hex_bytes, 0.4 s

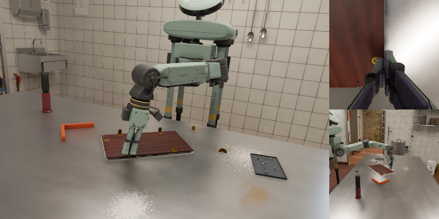R -88 363 729, -16 98 -6, 32 -1 -95, 0. Base. Camera 403, 2 29 96, 100 -8 0

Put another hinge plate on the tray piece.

81A7F47FC80A8077FDFF0800800800
